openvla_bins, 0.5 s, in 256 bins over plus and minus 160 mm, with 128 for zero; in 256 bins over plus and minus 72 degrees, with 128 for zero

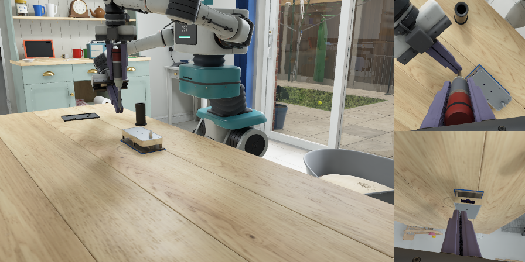R -276 -80 1293, 36 75 -56, 90 -12 43, 2. L -270 -190 1250, 0 97 26, 100 2 -8, 31. Base. Camera 1112, 0 -97 -26

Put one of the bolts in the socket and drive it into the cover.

128 128 128 128 128 128 33 128 128 128 128 128 128 0 128 128 128
